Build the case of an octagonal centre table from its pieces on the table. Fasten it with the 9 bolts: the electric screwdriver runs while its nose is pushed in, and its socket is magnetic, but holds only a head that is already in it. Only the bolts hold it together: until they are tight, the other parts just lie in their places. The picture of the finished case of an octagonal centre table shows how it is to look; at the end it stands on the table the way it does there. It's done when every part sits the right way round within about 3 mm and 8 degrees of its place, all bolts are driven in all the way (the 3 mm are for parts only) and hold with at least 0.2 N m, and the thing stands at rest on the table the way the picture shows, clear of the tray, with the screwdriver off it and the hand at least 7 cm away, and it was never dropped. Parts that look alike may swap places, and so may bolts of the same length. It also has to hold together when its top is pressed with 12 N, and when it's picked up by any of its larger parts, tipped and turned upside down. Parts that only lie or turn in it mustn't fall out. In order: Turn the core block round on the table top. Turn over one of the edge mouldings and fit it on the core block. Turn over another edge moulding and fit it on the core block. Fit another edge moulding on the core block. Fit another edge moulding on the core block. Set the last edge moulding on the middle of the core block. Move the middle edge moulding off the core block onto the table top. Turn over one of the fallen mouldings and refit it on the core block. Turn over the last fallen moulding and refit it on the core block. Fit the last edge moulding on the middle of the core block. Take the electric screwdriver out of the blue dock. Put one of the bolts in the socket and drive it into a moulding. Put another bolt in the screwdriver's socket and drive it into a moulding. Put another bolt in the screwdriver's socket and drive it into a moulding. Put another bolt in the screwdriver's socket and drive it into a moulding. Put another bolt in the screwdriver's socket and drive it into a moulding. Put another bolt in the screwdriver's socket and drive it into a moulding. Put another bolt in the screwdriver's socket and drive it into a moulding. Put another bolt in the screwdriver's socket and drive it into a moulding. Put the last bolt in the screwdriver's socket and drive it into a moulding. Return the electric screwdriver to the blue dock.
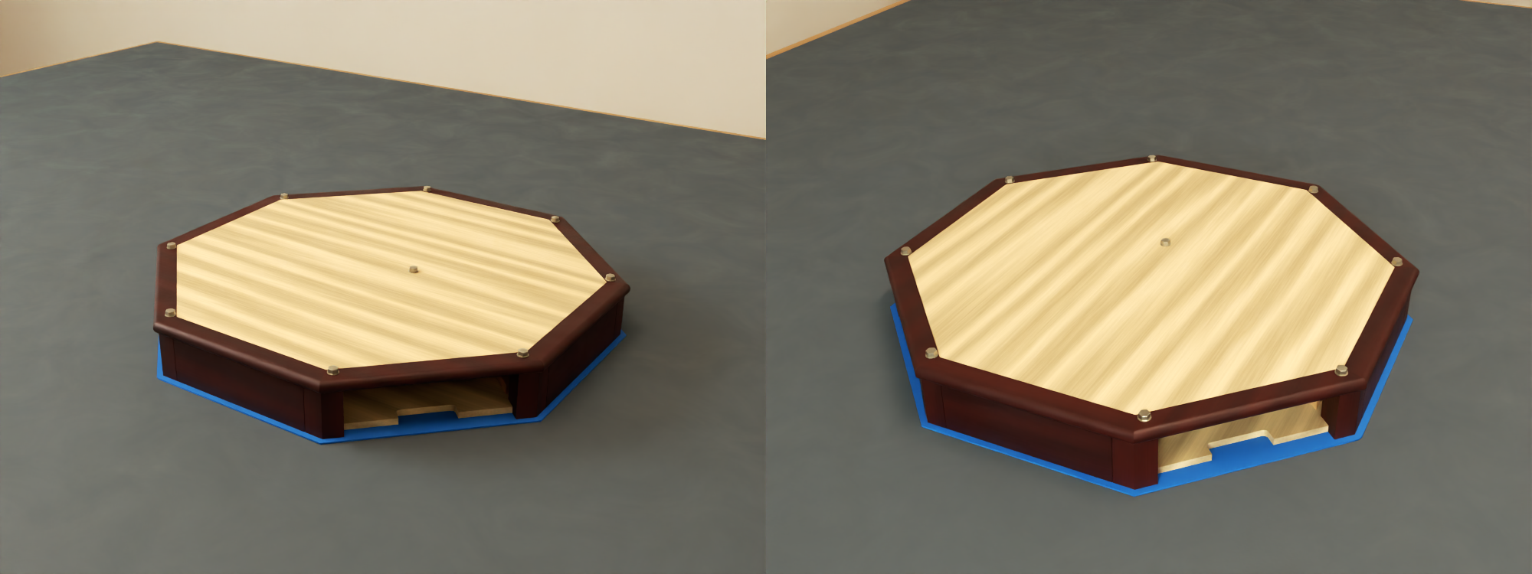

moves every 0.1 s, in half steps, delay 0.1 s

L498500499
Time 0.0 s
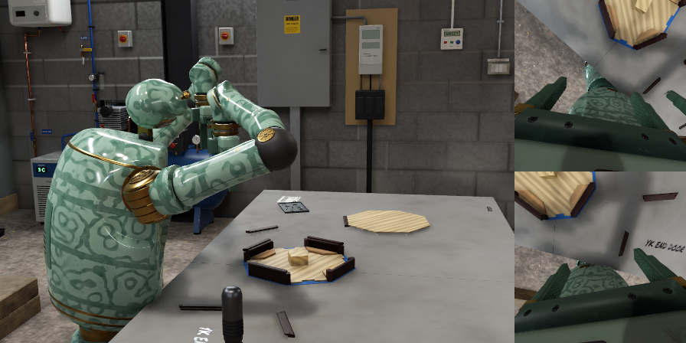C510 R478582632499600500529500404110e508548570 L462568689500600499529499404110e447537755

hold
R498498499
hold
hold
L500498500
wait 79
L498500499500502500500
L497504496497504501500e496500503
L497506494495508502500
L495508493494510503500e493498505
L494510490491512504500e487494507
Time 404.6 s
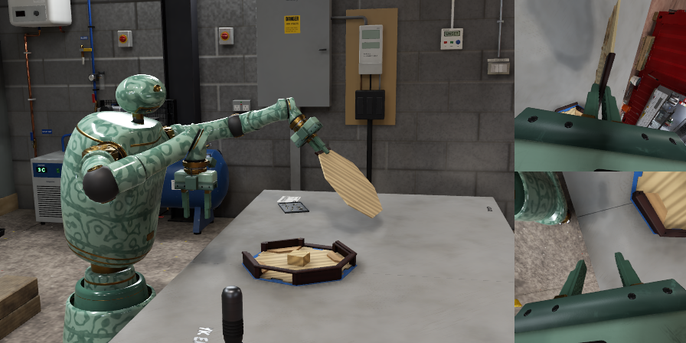C510 R455611668500600500597500477050e401577625 L558593785562572467564430467007e476571855

L497530501
L497512501
hold
hold
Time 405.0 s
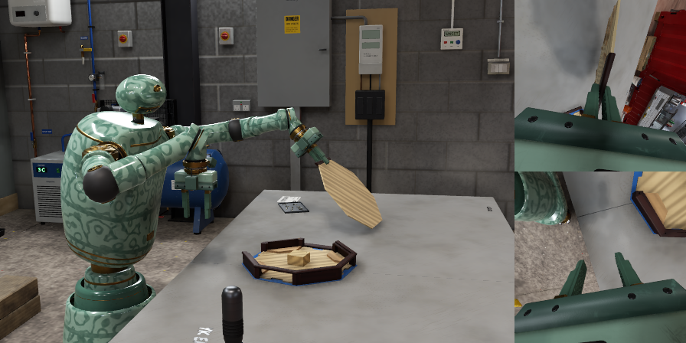C510 R455611668500600500597500477050e401577625 L557598786561572467564430467007e476573856

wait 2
L498504499
L498510499
L497508501
hold
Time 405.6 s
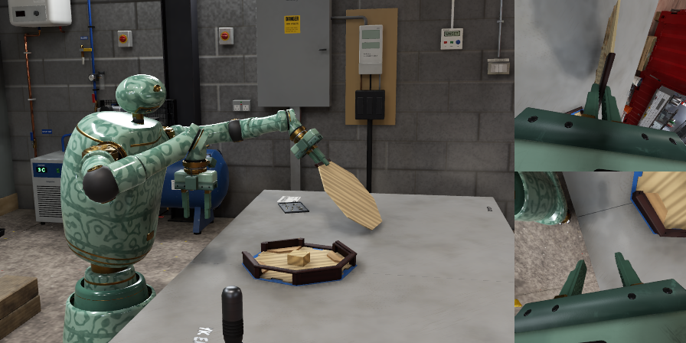C510 R455611668500600500597500477050e401577625 L557600785561572467564430467007e476574856

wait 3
L500498500
L500500500
L498504499
L498506499
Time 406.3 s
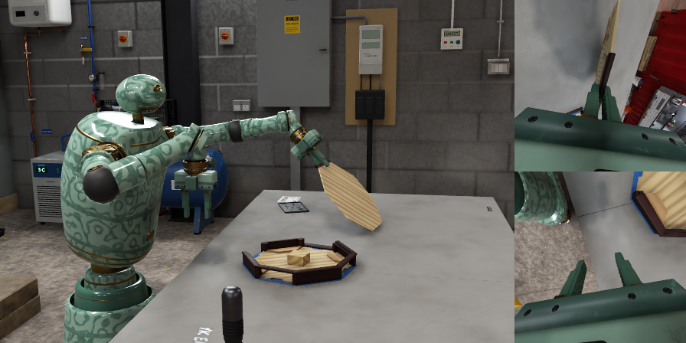C510 R455611668500600500597500477050e401577625 L557600785561572467564430467007e476574856

L498506499
L500506500
L500506500
L500504500e499496502
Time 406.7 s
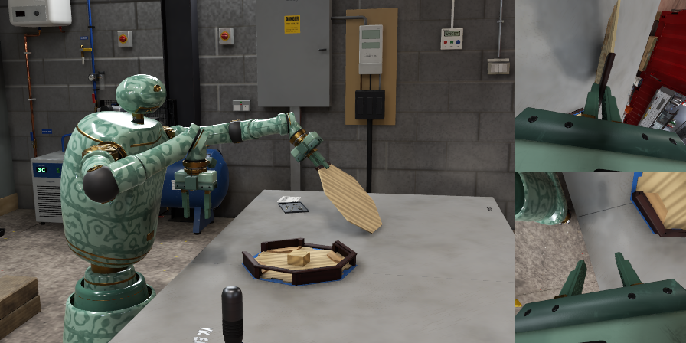C510 R455611668500600500597500477050e401577625 L558602785561572467564430467007e476575856

hold
L500502500498500499500
hold
hold
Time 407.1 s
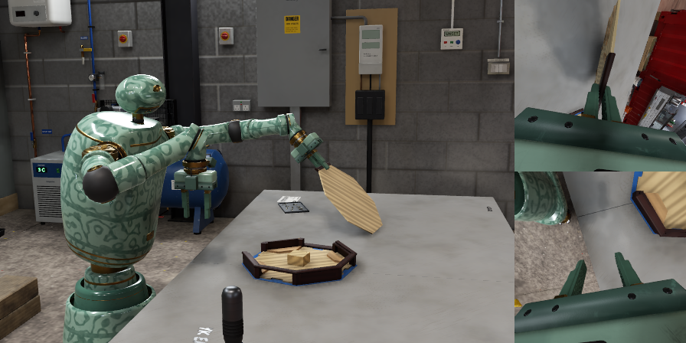C510 R455611668500600500597500477050e401577625 L557603785562571467563430468007e476575856

hold
hold
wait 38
L500500500500500500514
L499502502500500500504
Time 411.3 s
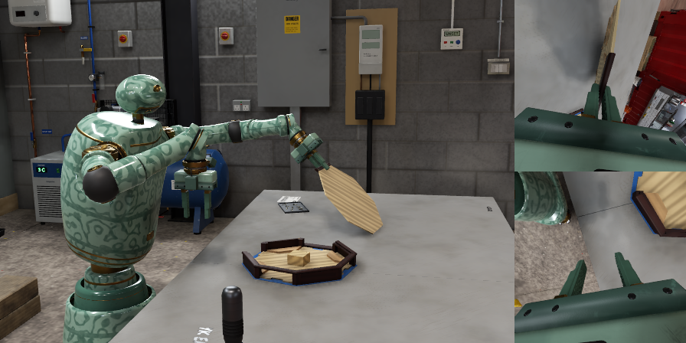C510 R455611668500600500597500477050e401577625 L558603785562571467563430467007e476575856

L498504504500500500511
L495506504
L491508504500500500506
L485514506501500503500
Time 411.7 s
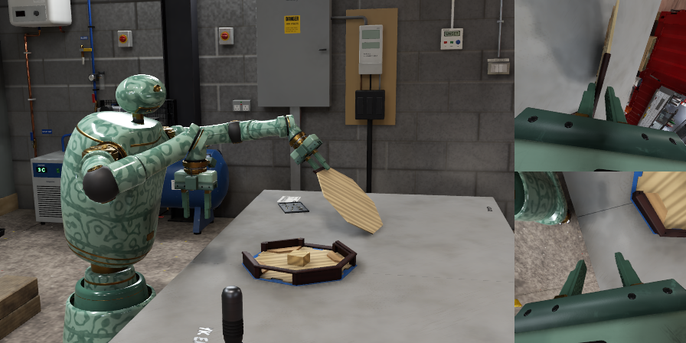C510 R455611668500600500597500477050e401577625 L557604786562571467563430467025e475576857

L484520509501500503507
L482524508
L481526510500500500507
L479530509
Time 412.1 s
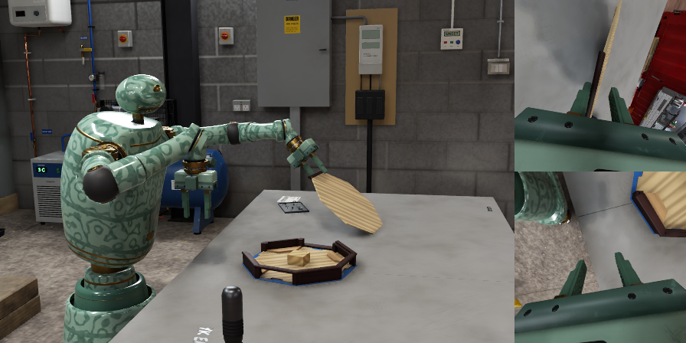C510 R455611668500600500597500477050e401577625 L553610788561572468564431467039e473578861

L479532509500500500506
L481534510
L483536511500500500505
L484538509
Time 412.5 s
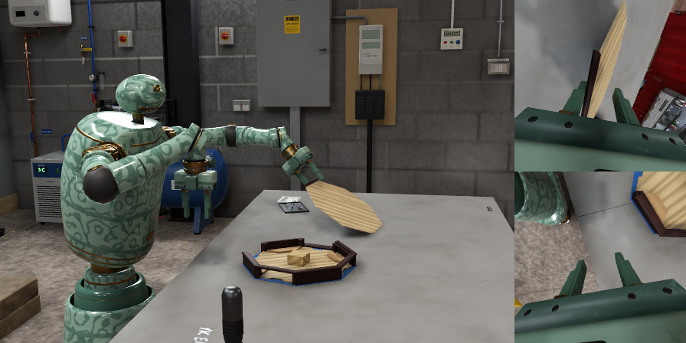C510 R455611668500600500597500477050e401577625 L549618790561572468564431467050e470581864

L482538508501500503505
L482538508
L483538507500500500504
L485538506
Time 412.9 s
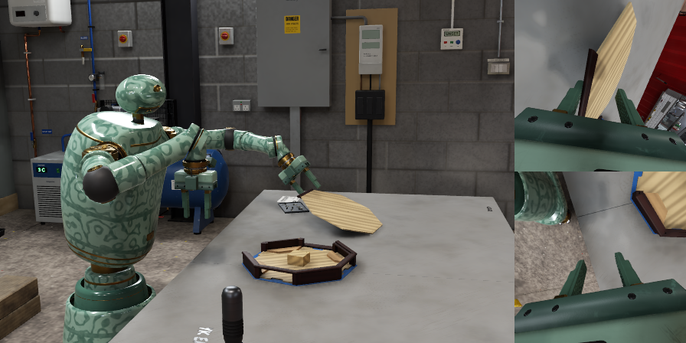C510 R455611668500600500597500477050e401577625 L545626792561573468565432467059e468585867

L488538505
L488538505
L491538504502500501500e496508503
L494536503
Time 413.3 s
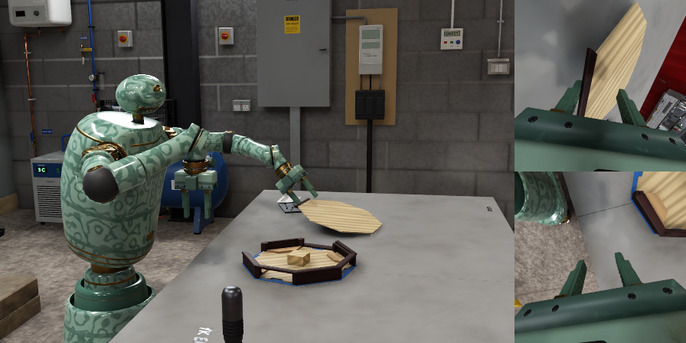C510 R455611668500600500597500477050e401577625 L543635793560573468565432467059e467588868

L495534502
L495530502
L495522502
L496518503499500502500
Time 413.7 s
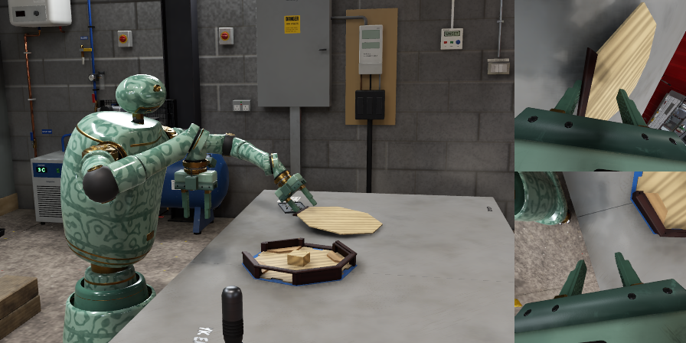C510 R455611668500600500597500477050e401577625 L542643793560573469565432466059e467590868

L497512501
L498508499
L499506502503500504500
L499504502506500510500
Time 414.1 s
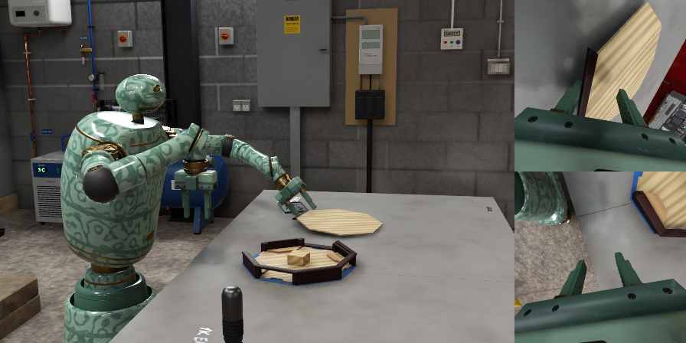C510 R455611668500600500597500477050e401577625 L542645793559575469567433466059e467591867

L497502501508500514500
L496502503508500514500
L495502504507500513500
L494502503505500512500
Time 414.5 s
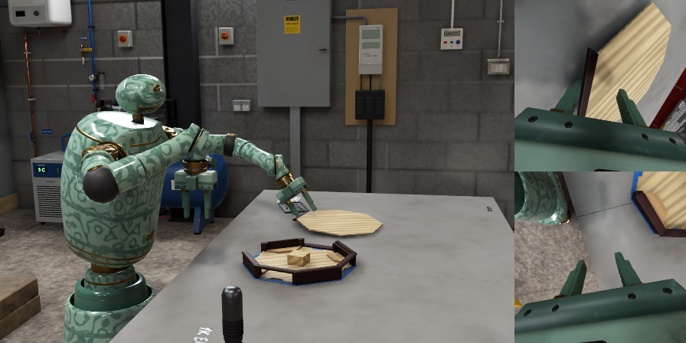C510 R455611668500600500597500477050e401577625 L541646794551582473573442463059e469589865

L495500502505500512500
L495502502507500513500
L495502502508500511500
L496502503508500511500
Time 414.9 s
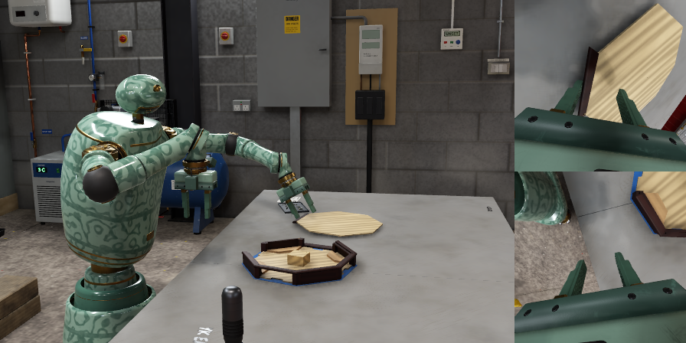C510 R455611668500600500597500477050e401577625 L540646794543587477578451460059e471588862

L497502501505500512500
L497500501504500509500
L495500502503500506500
L495500502503500504500
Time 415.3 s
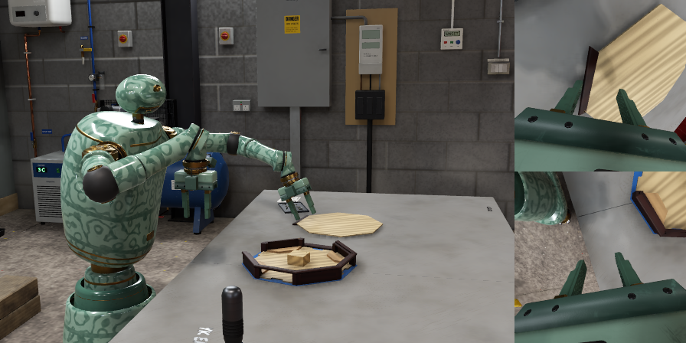C510 R455611668500600500597500477050e401577625 L540647794537591480581458459059e473587860

L494500503
L490498506
L487498507
L486494508
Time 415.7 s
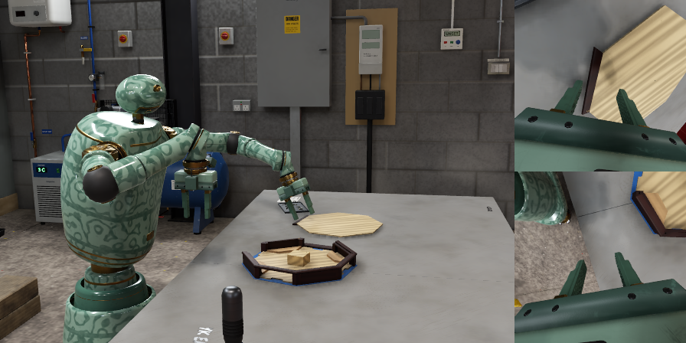C510 R455611668500600500597500477050e401577625 L538647795536591480581459458059e472587861

L484486509
L484472509e491480516
L486458508
L490440506
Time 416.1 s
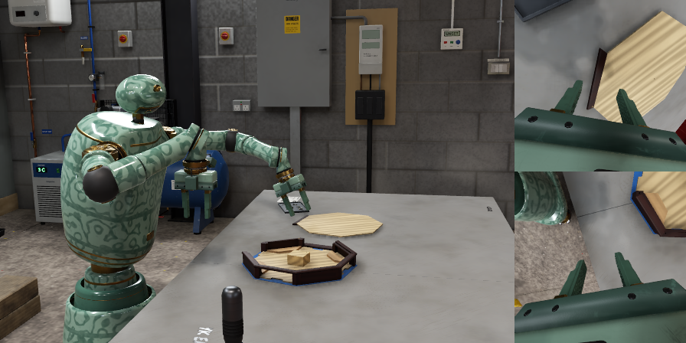C510 R455611668500600500597500477050e401577625 L535641797537591480581458458059e470583864

L495426504
L499416502
L498424499
L499446497
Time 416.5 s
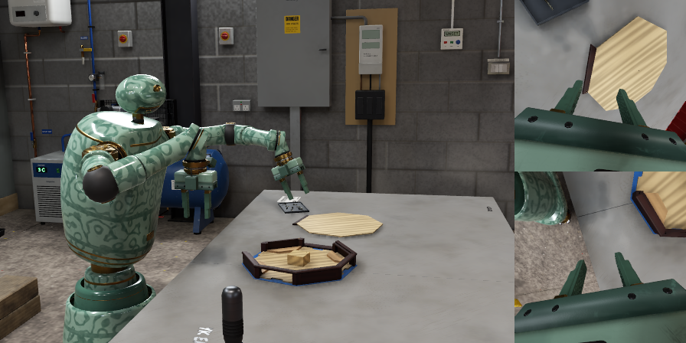C510 R455611668500600500597500477050e401577625 L534625798537591480581458458059e470577866

L500468500
L500486500
hold
hold
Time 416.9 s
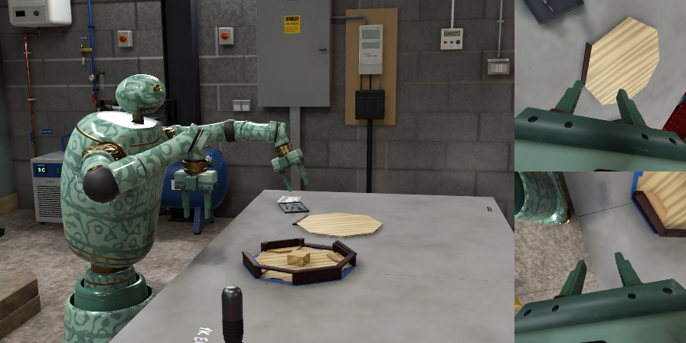C510 R455611668500600500597500477050e401577625 L534621797536591480581459458059e470575865

hold
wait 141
L497500496500504500491
L496500491502512501500
L493500480503528504500
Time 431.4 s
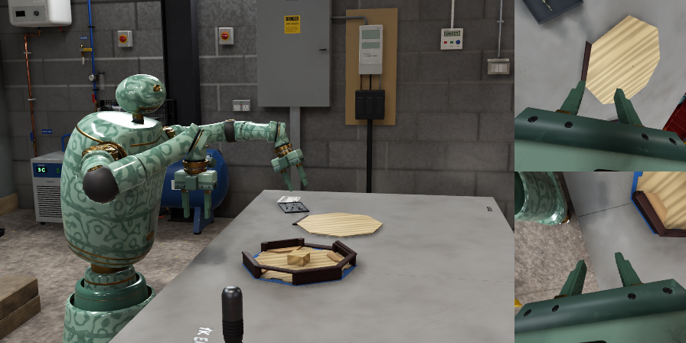C510 R455611668500600500597500477050e401577625 L534621796534591479578460452050e470575865

L489502469503544504500
L484504457503558504500
L483504452504570505500
L482504449507576504500
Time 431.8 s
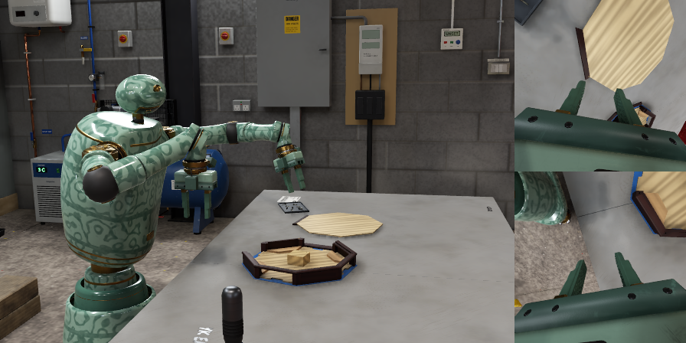C510 R455611668500600500597500477050e401577625 L531622788521593470555463425050e474577860

L482506449508576502500
L482506449508576502500
L482506449508576502500
L483506452507576499500
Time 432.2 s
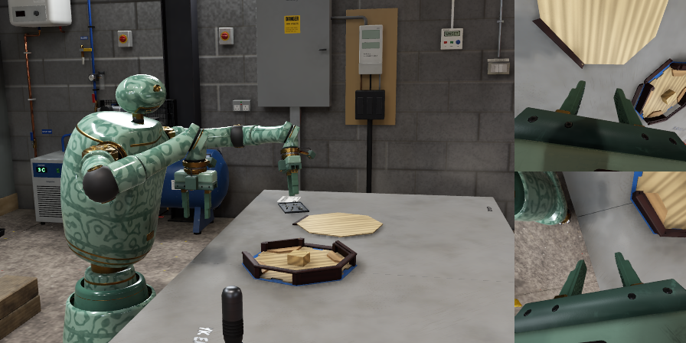C510 R455611668500600500597500477050e401577625 L527623777501595469504469405050e480579848

L483506452507576499500
L482506454508574498500
L485504453507576495500
L486504451507576495500
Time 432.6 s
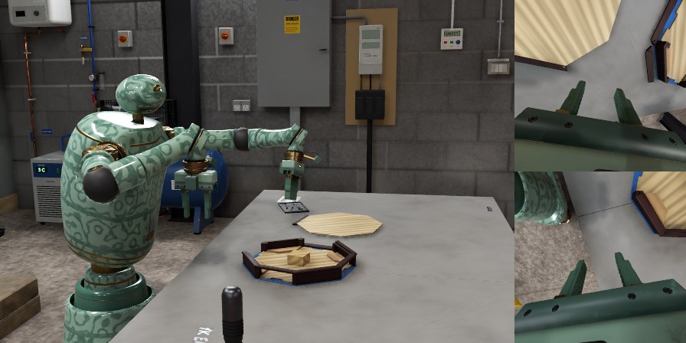C510 R455611668500600500597500477050e401577625 L524625766487597478450474417050e484580833

L486506451507574495500
L486506454506576494500
L486506454504576493500
L487506452503576490500
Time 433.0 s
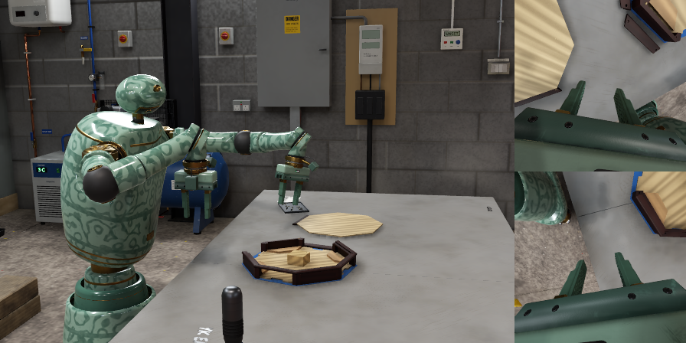C510 R455611668500600500597500477050e401577625 L521626754482598493408481465050e486581816

L489506453503574490500
L488506455500576491500
L489504453499576490500
L491502454499574490500
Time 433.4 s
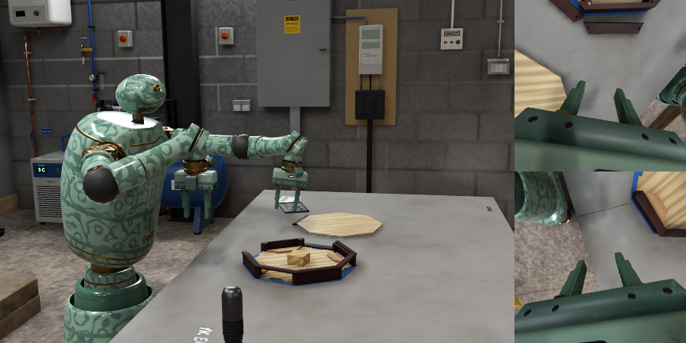C510 R455611668500600500597500477050e401577625 L519628745487599501402487514050e484583803

L492502452498576492500
L491504450498576492500
L492506448495576493500
L491506450494576494500
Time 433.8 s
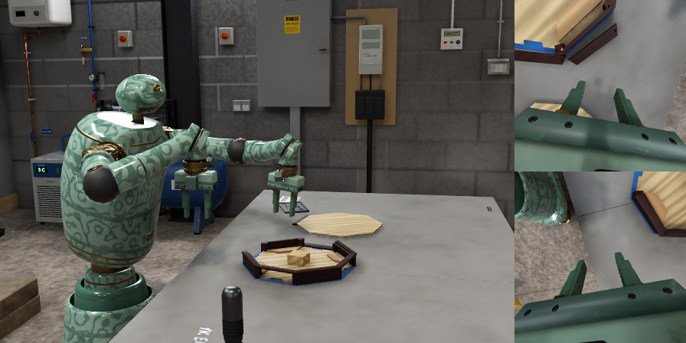C510 R455611668500600500597500477050e401577625 L517629734494600504425493566050e481585791

L488506450492574493500
L491510454492566493500
L493520462494556494500
L496528473497538496500
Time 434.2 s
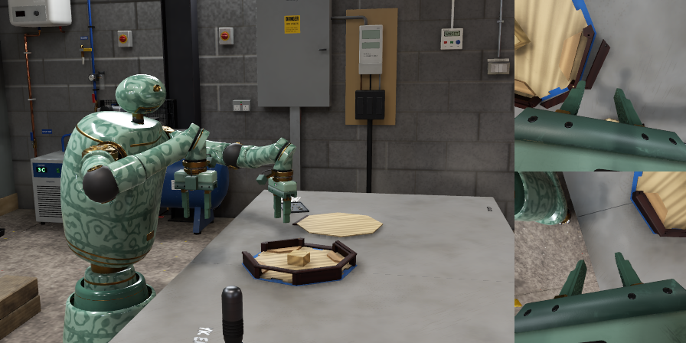C510 R455611668500600500597500477050e401577625 L515632724499600501466499594050e477588784

L499534486498520499500
L499530493498510499500
L499520497
L498512499
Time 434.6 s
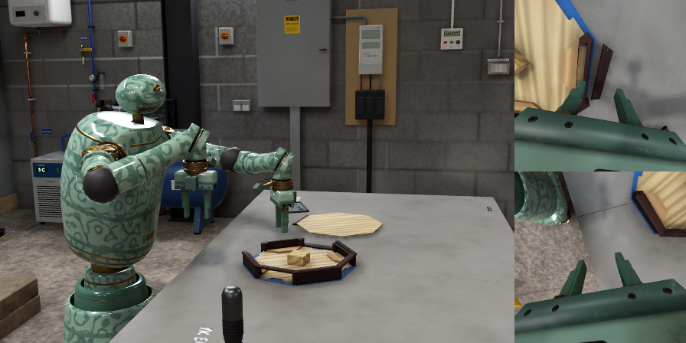C510 R455611668500600500597500477050e401577625 L515638722500600500476500597050e475591781

L498504499
hold
hold
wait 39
L500498500500500500476
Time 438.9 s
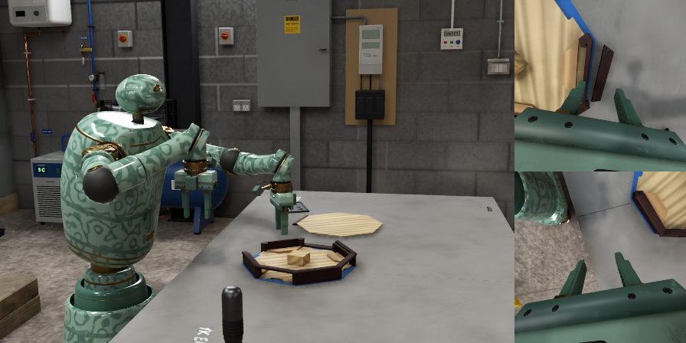C510 R455611668500600500597500477050e401577625 L515639722500600500476500597050e475592781

hold
hold
hold
L497500501
L493502501
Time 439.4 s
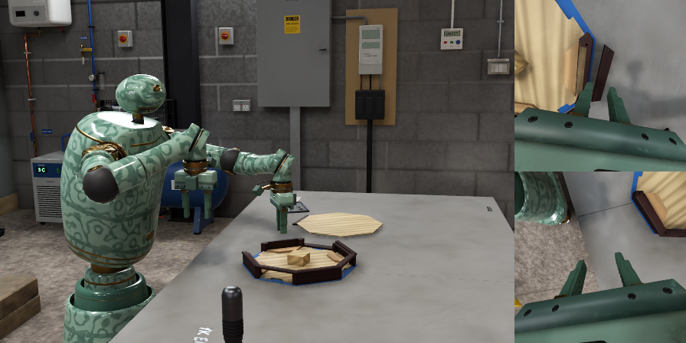C510 R455611668500600500597500477050e401577625 L515639722500600500476500597026e475592781

L488504498
L477508497
L468512496
L467516498
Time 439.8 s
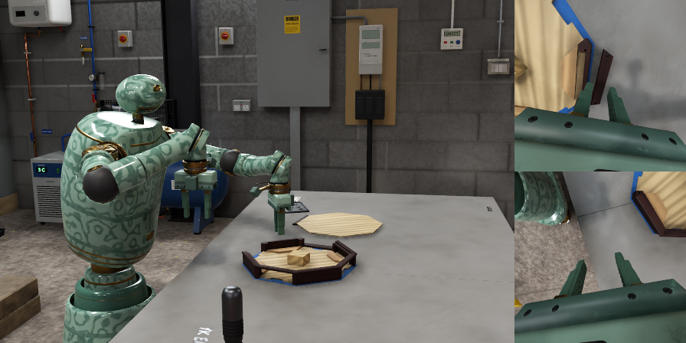C510 R455611668500600500597500477050e401577625 L512641721500600500476500597026e476595784

L471516498
L484520500
L494522499
L498524499
